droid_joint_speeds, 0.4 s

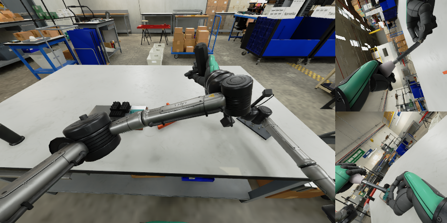R joints 40 41 -22 80 137 -62 4, 568 -150 127, -33 94 7, 94 33 0, 0, tips 18 40 106, 19 52 108, 7 44 63, -10 43 56, -22 42 51. L joints 83 -1 -71 96 -16 -102 -1, 589 -65 244, 67 68 -30, -74 65 -16, 0, tips 16 -62 116, 22 -47 118, 5 -32 116, -10 -37 75, -23 -36 72. Torso joints 148. Base. Head 2 29. Camera 202 2 429, 72 2 -69, 3 -100 -1

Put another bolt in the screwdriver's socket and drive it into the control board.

[0.00, 0.00, 0.00, 0.00, 0.00, 0.00, 0.00, 1.00, 0.000, 0.000, 0.000, 0.000, 0.000, 0.000, 0.000, 0.000, 0.000, 0.000, 0.000, 0.000, 0.000, 0.000, 0.000, -0.01, 0.00, -0.01, -0.01, -0.01, 0.00, 0.01, 0.99, 0.000, 0.000, 0.000, 0.000, 0.000, 0.000, 0.000, 0.000, 0.000, 0.000, 0.000, 0.000, 0.000, 0.000, 0.000, 0.000, 0.000, 0.000, 0.000, 0.00, 0.00]
